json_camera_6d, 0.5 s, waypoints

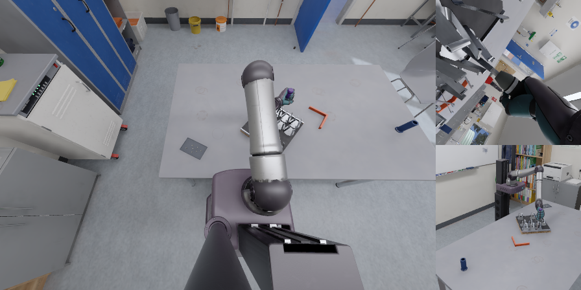R 469 -276 867, 100 5 5, 2 -86 50, 0, tips 35 64 103, 20 37 70, 6 35 69, -9 31 65, -21 30 63. Base. Camera 844, 0 -41 -91
{"arm": {"position": [0.469, -0.276, 0.867], "rotation": [-0.073, 0.502, 0.862, 0.019, -0.863, 0.505], "gripper": 0.000, "thumb": [0.035, 0.064, 0.103], "index": [0.020, 0.037, 0.070], "middle": [0.006, 0.035, 0.069], "ring": [-0.009, 0.031, 0.065], "little": [-0.021, 0.030, 0.063]}, "base": [0.000, 0.000, 0.000]}

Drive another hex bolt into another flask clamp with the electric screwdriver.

{"arm": {"position": [0.466, -0.274, 0.867], "rotation": [-0.072, 0.499, 0.864, 0.021, -0.865, 0.501], "gripper": 0.000, "thumb": [0.034, 0.066, 0.101], "index": [0.021, 0.044, 0.056], "middle": [0.005, 0.043, 0.057], "ring": [-0.010, 0.042, 0.055], "little": [-0.022, 0.040, 0.050]}, "base": [0.000, 0.000, 0.000]}
